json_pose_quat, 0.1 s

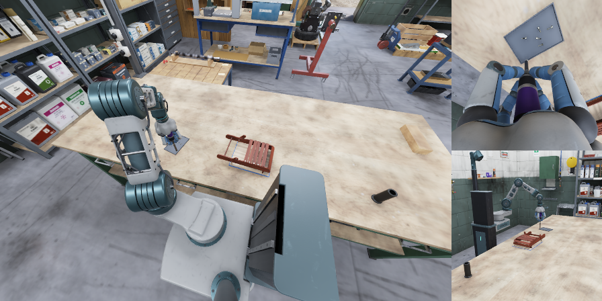R 395 -362 122, 1 -2 -100, -100 -5 -1, 20, tips 0 -20 156, 20 0 156, 0 19 155, -20 0 155. Base. Head -75 54. Camera -41 92 778, 15 -57 -81, -97 -26 0
{"arm": {"position": [0.395, -0.362, 0.122], "rotation": [0.003, 0.725, -0.689, 0.008], "gripper": 0.020, "thumb": [0.000, -0.020, 0.156], "index": [0.020, 0.000, 0.156], "middle": [0.000, 0.019, 0.155], "ring": [-0.020, 0.000, 0.155]}, "base": [0.000, 0.000, 0.000], "head": [-1.310, 0.942]}

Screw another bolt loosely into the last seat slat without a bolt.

{"arm": {"position": [0.395, -0.361, 0.123], "gripper": 0.005, "thumb": [0.000, 0.007, 0.139], "index": [-0.019, -0.009, 0.127], "middle": [0.002, -0.006, 0.141], "ring": [0.017, -0.008, 0.127]}}
